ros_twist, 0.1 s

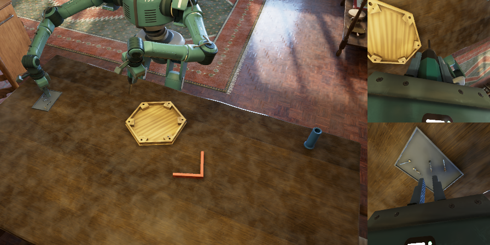R 527 -382 48, 0 1 -100, -48 -88 -2, 18. L 456 126 274, -16 -31 -94, -47 -81 35, 34. Base. Camera 1259 702 1111, -59 -24 -77, -38 92 0

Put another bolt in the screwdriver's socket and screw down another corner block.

right_twist: {linear: {x: 0.007, y: -0.026, z: -0.032}, angular: {x: -0.01, y: 0.03, z: -0.09}}
right_gripper: {position: 0.018}
left_twist: {linear: {x: 0.000, y: 0.000, z: 0.000}, angular: {x: 0.00, y: 0.00, z: 0.00}}
left_gripper: {position: 0.000}
cmd_vel: {linear: {x: 0.000, y: 0.000}, angular: {z: 0.00}}
